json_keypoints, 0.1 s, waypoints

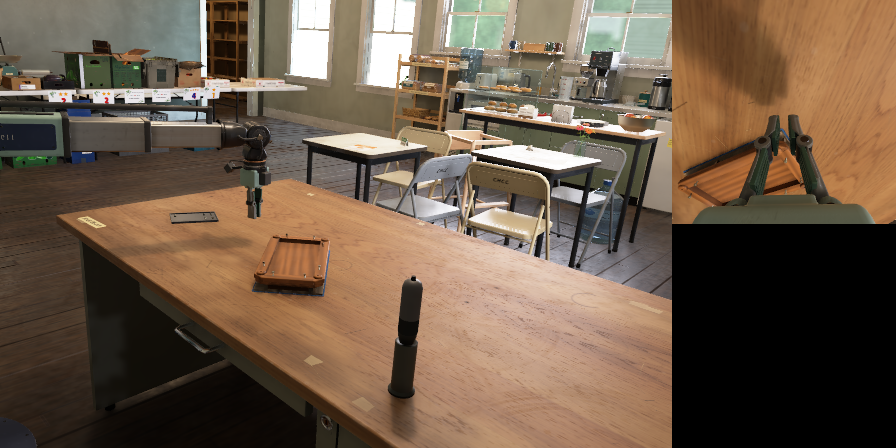R 807 -233 91, 1 0 -100, 95 30 1, 11. Base. Camera -148 -1502 578, 68 66 -31, 71 -70 6
{"arm": {"points": [805.3, -232.9, 210.8, 792.0, -237.8, 90.6, 821.8, -228.3, 91.0]}, "base": [0.0, 0.0, 0.000]}

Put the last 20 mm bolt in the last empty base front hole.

{"arm": {"points": [784.8, -175.7, 191.1, 768.2, -142.8, 75.8, 798.7, -140.8, 76.1]}, "base": [0.0, 0.2, 0.000]}
